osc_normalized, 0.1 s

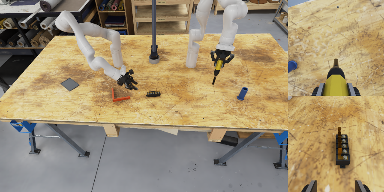R 447 -120 103, -11 71 -70, 99 16 0, 54. L 449 424 300, 0 1 -100, -29 -96 -1, 31. Camera 1360 70 965, -68 -10 -73, -8 99 -5

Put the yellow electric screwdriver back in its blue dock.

[-0.011, -0.074, 0.048, -0.109, -0.017, 0.011, -0.27, -0.003, 0.139, 0.006, 0.000, 0.000, 0.000, 0.51]
